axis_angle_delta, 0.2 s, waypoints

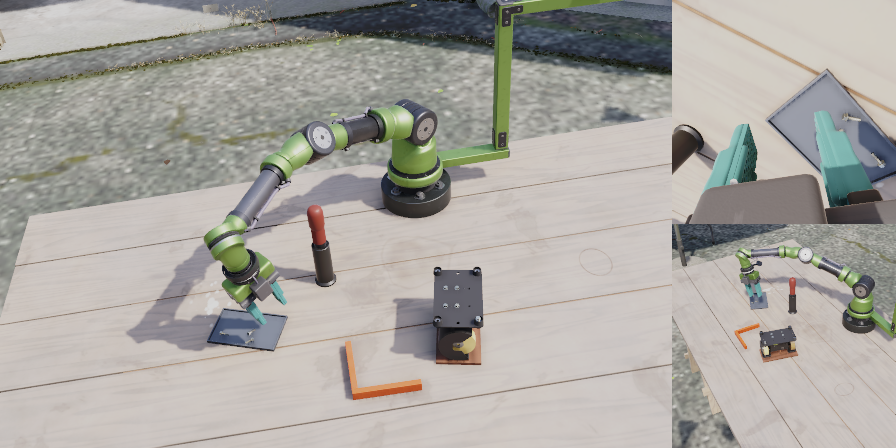R 398 -370 96, -13 23 -97, 54 -80 -26, 46. Camera 1516 -245 1210, -77 2 -64, 11 99 -11

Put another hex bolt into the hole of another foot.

position: -1.4 -4.4 -0.8; rotation: -0.41 -0.25 0.88 14.9
